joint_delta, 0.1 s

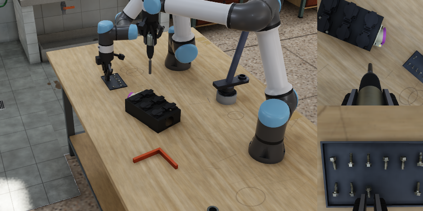R joints -14 9 133 142 90 -14, 489 -387 797, 2 1 -100, 0 100 1, 10. L joints 53 20 71 90 91 93, 343 -164 1075, 1 2 -100, 65 -76 -1, 34. Camera 1084 1538 1946, -35 -76 -55, -91 41 2

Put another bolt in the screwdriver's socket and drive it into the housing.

R500506503509500500500 L500500499499500500490
